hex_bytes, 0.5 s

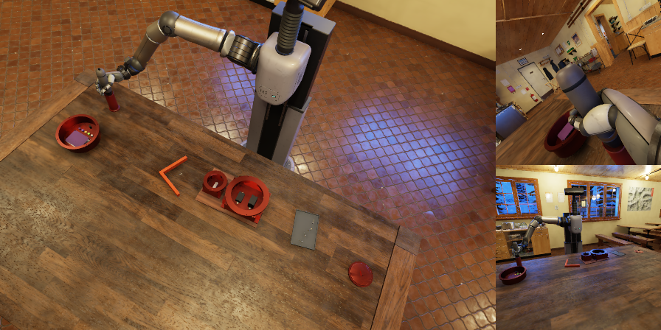R -507 1014 938, -13 15 -98, -99 2 14, 0, tips 13 37 102, 17 47 104, 4 40 103, -10 44 101. Base. Camera 1168, 9 85 52, 100 -10 0

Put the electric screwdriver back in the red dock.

800800800800800800B047F97458158018A880E8008C881980089380C800800800
